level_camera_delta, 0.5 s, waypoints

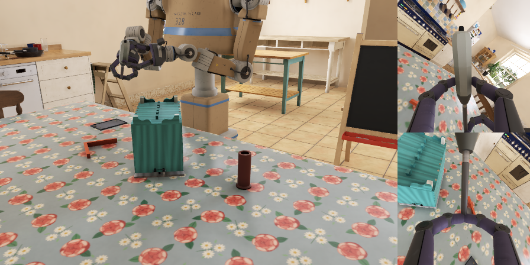R -314 233 1313, -18 70 -69, -95 -31 -7, 0, tips 0 -6 130, 0 6 130. L -268 133 1211, -94 1 -33, -22 -77 60, 23, tips 0 20 145, 0 -20 146. Base. Camera 494, 0 33 94, 100 1 0

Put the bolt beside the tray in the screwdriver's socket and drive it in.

R500499499500500500510t500491500i500506500 L500500501500500500485t500475488i500539478
